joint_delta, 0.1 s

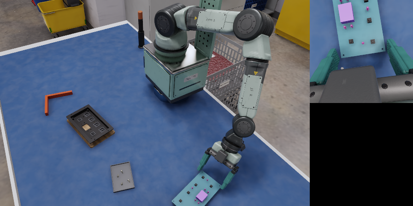R joints -106 70 -28 93 -31 17 112, 159 501 790, 56 13 -82, 24 -97 1, 94. Camera 574 795 1602, -37 -62 -69, -86 51 0

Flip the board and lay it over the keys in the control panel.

R500506499497501497502500
